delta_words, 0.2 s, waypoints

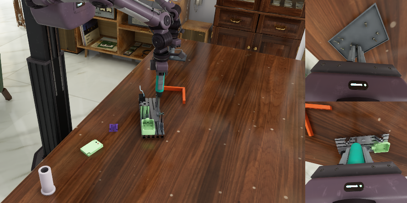R 62 704 1231, 1 100 -1, 9 -1 -100, 36. L 154 856 1867, 0 100 0, 64 0 -77, 6. Base. Camera 873, 2 54 84, 100 -4 0

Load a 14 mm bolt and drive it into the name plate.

R left 1 down 5 tipaway 0 close 10 L right 2 away 2 open 2 B500500500
